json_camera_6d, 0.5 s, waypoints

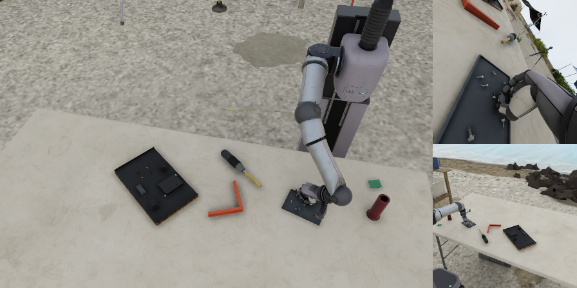R 334 217 1293, -5 58 81, -63 -65 43, 2, tips 14 28 90, 15 50 92, 5 36 62, -8 34 56. Base. Camera 1125, -1 -65 -76
{"arm": {"position": [0.334, 0.217, 1.293], "rotation": [-0.777, 0.487, -0.399, -0.627, -0.651, 0.428], "gripper": 0.002, "thumb": [0.014, 0.028, 0.090], "index": [0.015, 0.050, 0.092], "middle": [0.005, 0.036, 0.062], "ring": [-0.008, 0.034, 0.056]}, "base": [0.000, 0.000, 0.000]}

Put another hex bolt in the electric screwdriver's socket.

{"arm": {"position": [0.332, 0.216, 1.291], "rotation": [-0.777, 0.487, -0.399, -0.627, -0.651, 0.427], "gripper": 0.002, "thumb": [0.014, 0.028, 0.091], "index": [0.015, 0.050, 0.092], "middle": [0.005, 0.036, 0.063], "ring": [-0.008, 0.034, 0.055]}, "base": [0.000, 0.000, 0.000]}
